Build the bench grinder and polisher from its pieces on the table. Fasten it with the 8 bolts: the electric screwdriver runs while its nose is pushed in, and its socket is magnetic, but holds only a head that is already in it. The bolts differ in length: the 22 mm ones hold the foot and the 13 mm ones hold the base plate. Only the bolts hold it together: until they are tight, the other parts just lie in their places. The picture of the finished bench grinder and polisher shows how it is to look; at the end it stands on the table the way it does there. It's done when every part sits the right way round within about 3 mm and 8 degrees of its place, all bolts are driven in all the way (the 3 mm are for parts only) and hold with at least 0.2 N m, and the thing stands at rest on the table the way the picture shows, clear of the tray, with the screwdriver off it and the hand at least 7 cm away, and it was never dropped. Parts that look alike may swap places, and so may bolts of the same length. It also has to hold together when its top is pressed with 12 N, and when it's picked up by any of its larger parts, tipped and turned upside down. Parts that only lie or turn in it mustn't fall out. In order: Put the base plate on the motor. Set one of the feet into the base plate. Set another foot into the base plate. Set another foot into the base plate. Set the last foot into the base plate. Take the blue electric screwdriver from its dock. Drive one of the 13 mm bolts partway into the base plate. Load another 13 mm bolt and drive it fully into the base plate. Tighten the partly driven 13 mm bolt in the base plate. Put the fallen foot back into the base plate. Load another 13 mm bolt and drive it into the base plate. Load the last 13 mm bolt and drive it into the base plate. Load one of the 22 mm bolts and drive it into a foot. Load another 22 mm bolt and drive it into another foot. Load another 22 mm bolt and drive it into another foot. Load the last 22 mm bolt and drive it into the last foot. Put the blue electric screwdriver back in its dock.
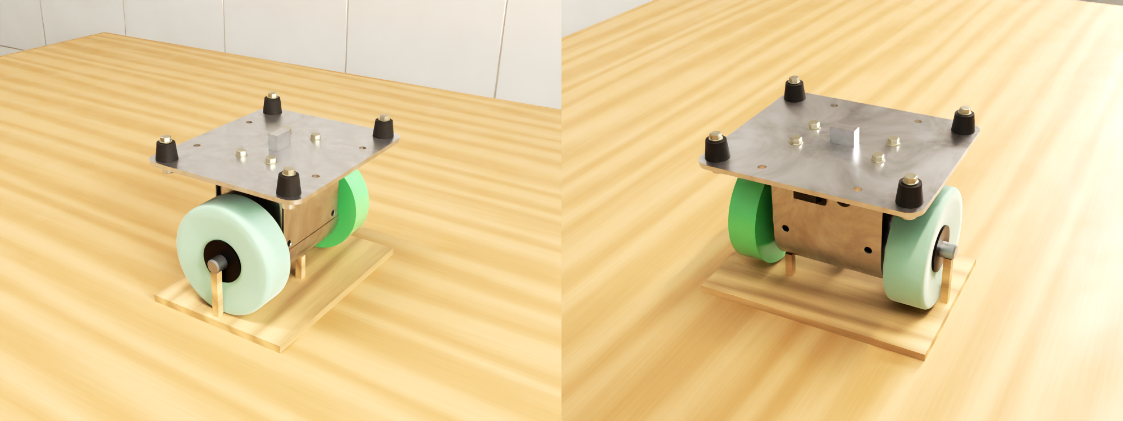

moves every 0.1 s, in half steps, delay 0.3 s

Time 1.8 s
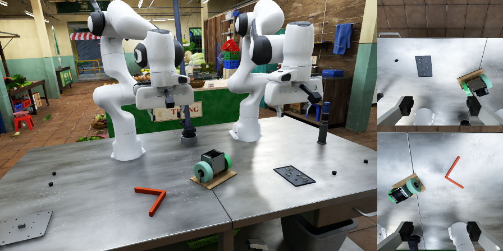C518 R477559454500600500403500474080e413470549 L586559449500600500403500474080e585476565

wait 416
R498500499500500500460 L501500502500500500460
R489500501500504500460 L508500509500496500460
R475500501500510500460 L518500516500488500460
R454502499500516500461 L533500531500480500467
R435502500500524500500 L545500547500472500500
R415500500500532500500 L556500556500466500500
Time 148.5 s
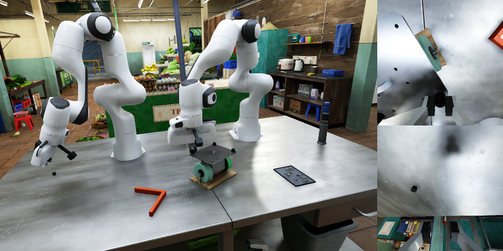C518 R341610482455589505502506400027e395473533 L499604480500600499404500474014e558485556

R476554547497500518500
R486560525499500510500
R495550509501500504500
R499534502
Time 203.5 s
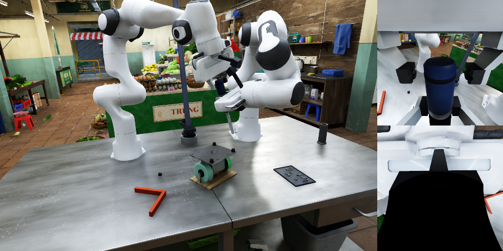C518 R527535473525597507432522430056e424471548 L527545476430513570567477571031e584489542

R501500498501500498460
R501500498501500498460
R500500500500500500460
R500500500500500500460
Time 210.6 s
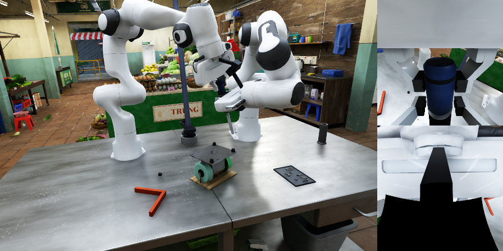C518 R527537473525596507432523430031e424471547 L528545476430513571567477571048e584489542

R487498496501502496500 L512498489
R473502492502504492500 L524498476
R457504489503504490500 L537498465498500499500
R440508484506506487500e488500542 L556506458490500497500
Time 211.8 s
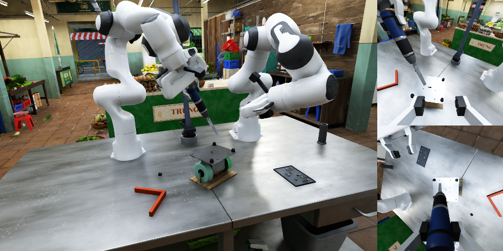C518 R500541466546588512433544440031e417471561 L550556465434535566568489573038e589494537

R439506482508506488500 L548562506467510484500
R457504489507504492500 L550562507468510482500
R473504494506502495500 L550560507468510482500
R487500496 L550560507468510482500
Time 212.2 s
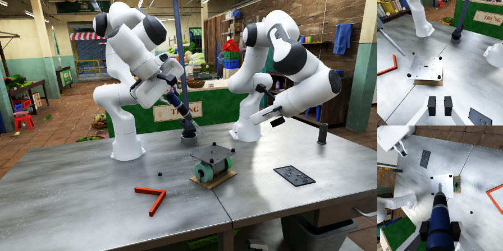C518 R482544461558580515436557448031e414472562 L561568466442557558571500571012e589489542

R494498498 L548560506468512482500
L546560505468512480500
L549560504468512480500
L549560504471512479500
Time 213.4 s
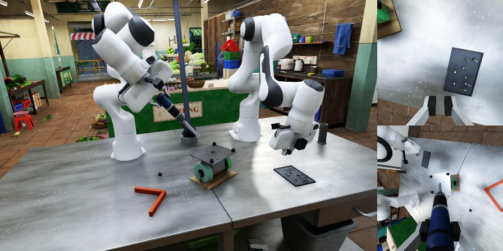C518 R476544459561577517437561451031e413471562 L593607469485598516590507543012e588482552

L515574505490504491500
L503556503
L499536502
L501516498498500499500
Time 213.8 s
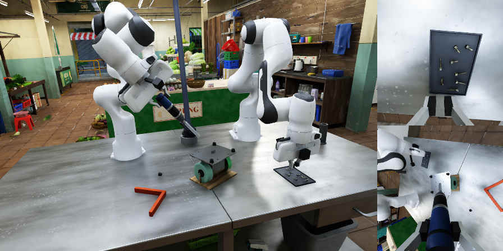C518 R476544459561577517437561451031e413471562 L602622469499600502594500534012e588486546

hold
hold
hold
hold
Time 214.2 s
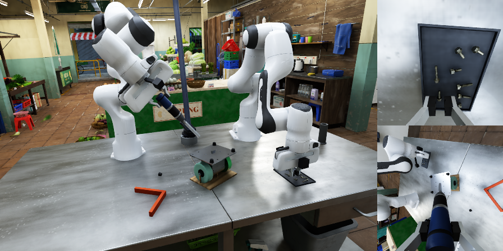C518 R476544459561577517437561451031e413471562 L603631470501600501594499533012e589491540

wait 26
L498506501
L498512501
L498516501499500502500
L500514500
L502510501
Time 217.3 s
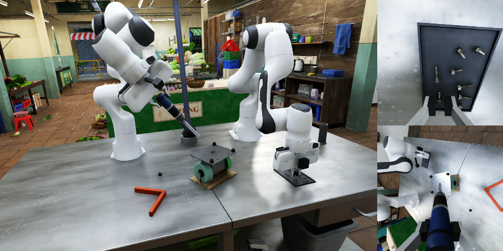C518 R476544459561577517437561451031e413471562 L602631470501600500594499533012e589491540

L500506500
hold
L498502499
L500500500500500500488
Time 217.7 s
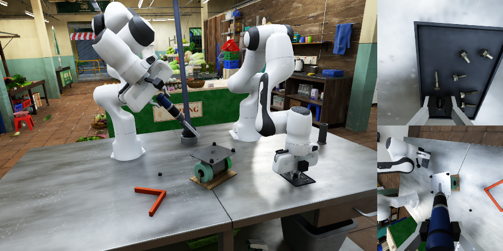C518 R476544459561577517437561451031e413471562 L602634470500600500594500533012e590493538

L500500500
L500500500
hold
hold
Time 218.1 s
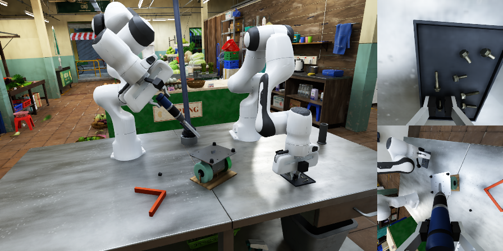C518 R476544459561577517437561451031e413471562 L602634470500600500594500533012e590493538

hold
hold
hold
hold
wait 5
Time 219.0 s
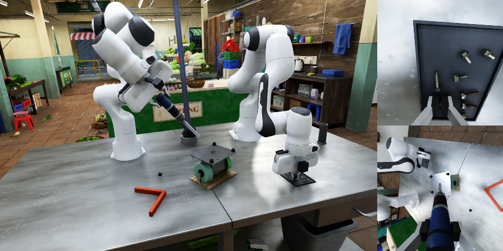C518 R476544459561577517437561451031e413471562 L602634470500600500594500533003e590493538

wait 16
L500498500
L500488500
L500474500500498500500
L500452500500496500500e489472530
L499440502500490500500
L498438501499480502500
L497452503501470504500
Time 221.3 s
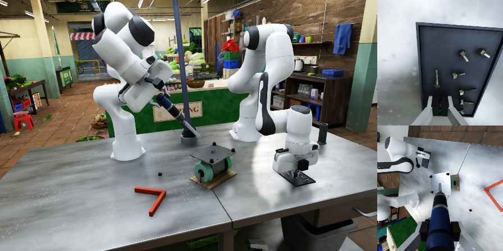C518 R476544459561577517437561451031e413471562 L602632470500600500594500534003e590492540

L497470503500464506500
L497484503500464506500
L494490505500464506500
L494492505500464506500
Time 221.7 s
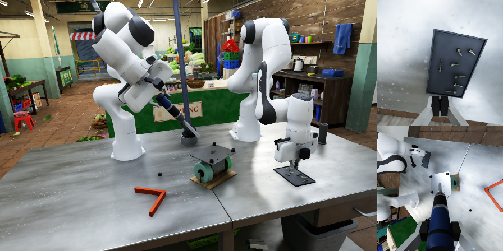C518 R476544459561577517437561451031e413471562 L602620470498600499588502547003e588485548

L497492503502464507500
L497492503503464505500
L495492503503464505500
L493494504502464507500
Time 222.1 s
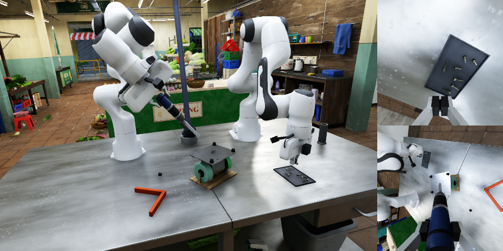C518 R476544459561577517437561451031e413471562 L601617471494600498572506570003e587483551

L495492503502464507500
L495492503503464505500
L495492503503464505500
L494494505502464507500
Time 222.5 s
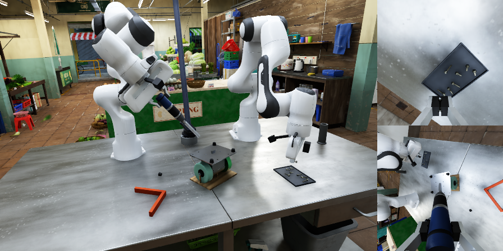C518 R476544459561577517437561451031e413471562 L600615472490599497549507587003e587482552

L496494505504464507500
L496494505504464507500
L495492503504466507500
L494492505507466506500
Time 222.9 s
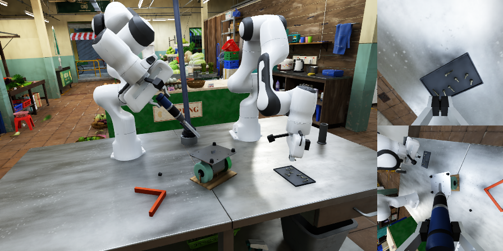C518 R476544459561577517437561451031e413471562 L599614473486599496523507597003e587481554

L495492503507464506500
L497492503504464507500
L497492503506464508500
L497492503506464508500
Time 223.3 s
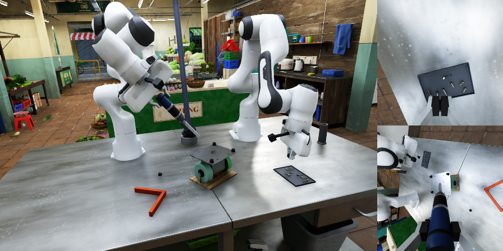C518 R476544459561577517437561451031e413471562 L598612474482598495496504600003e587480555

L494494505507466506500
L494494505508466507500
L494492505508464509500
L497492503508464509500
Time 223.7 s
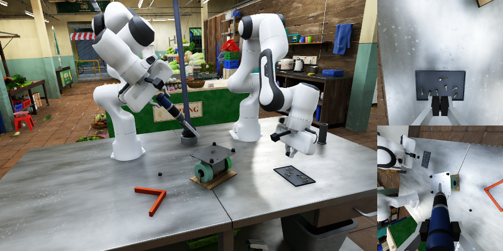C518 R476544459561577517437561451031e413471562 L597611474478597494468499595003e587479557

L495492503508466509500
L494494505508466507500
L496494505508466507500
L497494503508466509500
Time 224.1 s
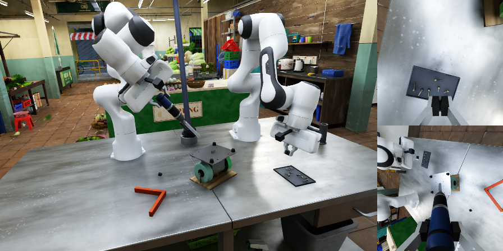C518 R476544459561577517437561451031e413471562 L596609475475596493444492582003e586479559

L497492503510466509500
L497492503510464507500
L495492503510466507500
L494492505510466509500
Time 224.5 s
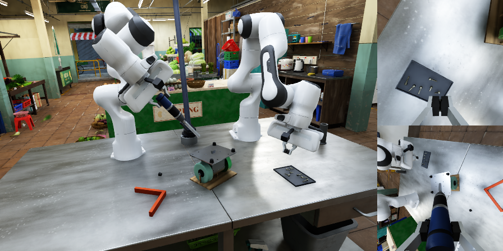C518 R476544459561577517437561451031e413471562 L595608476471595492425483564003e586478560

L496492505510466509500
L497492503512466510500
L495494503512466510500
L495494503512466508500
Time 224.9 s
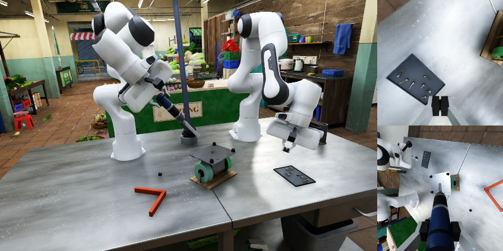C518 R476544459561577517437561451031e413471562 L594606477468594491413474541003e587477562

L494492505512468508500
L496492505512468510500
L497492503512466510500
L497492503514466510500
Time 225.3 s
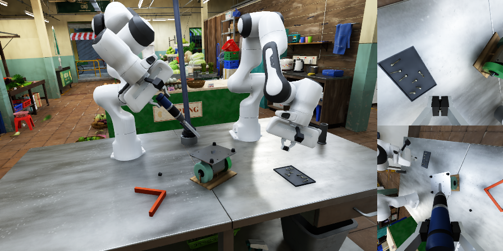C518 R476544459561577517437561451031e413471562 L593605478464593490407465514003e587476563

L494492505514468508500
L496494505514468508500
L495494503514468510500
L497492503514468510500
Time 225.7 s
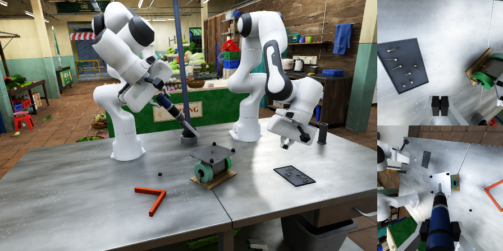C518 R476544459561577517437561451031e413471562 L593603479460591489410459487003e587476565

L496492505516468509500
L496492505516468509500
L495492503516468511500
L495492503516468511500
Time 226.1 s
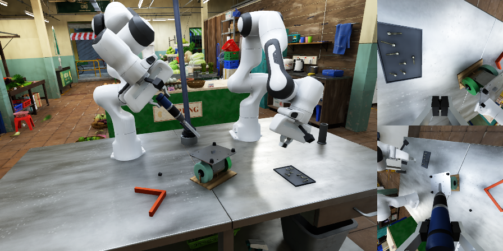C518 R476544459561577517437561451031e413471562 L592602480457589488419456461003e587475566

L496492505516468509500
L496492505516468509500
L495492503516470511500
L495494503517470511500
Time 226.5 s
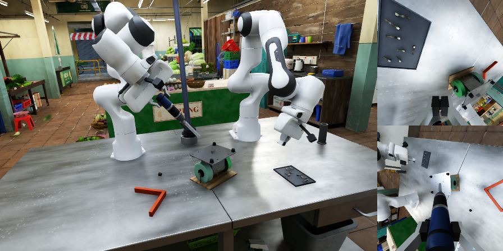C518 R476544459561577517437561451031e413471562 L591600481453588487435456437003e588475568

L496494505517470511500
L496492505517470511500
L495492503518470510500
L495492503518470510500
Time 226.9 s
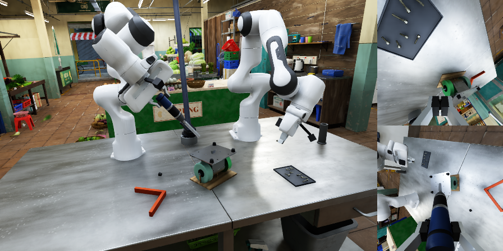C518 R476544459561577517437561451031e413471562 L590598481450586487456462419003e588474570

L496494505518470510500
L496492505517470511500
L495492503519470512500
L495492503519470512500
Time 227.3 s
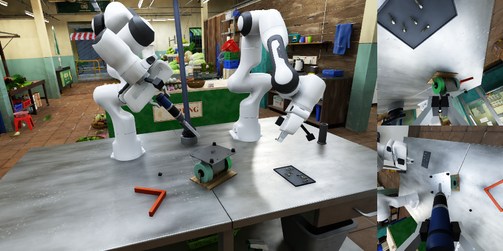C518 R476544459561577517437561451031e413471562 L589597482447584486479471407003e588474571

L497494503520472510500
L494490505520472510500
L489484503518474510500
L485478500514478508500
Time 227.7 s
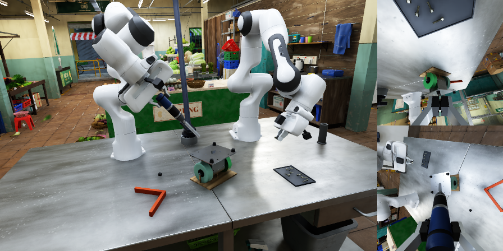C518 R476544459561577517437561451031e413471562 L588595483443581485504484401003e588473572

L484478497
L486484498503498503500
L492492498
L498498499500500500500
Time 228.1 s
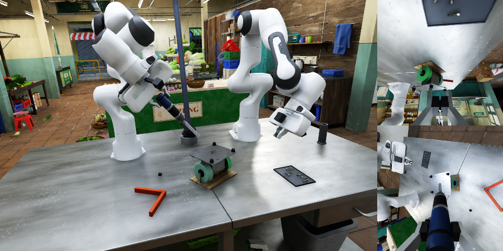C518 R476544459561577517437561451031e413471562 L586592484441579484524498403003e588473575

L500500500
hold
hold
hold
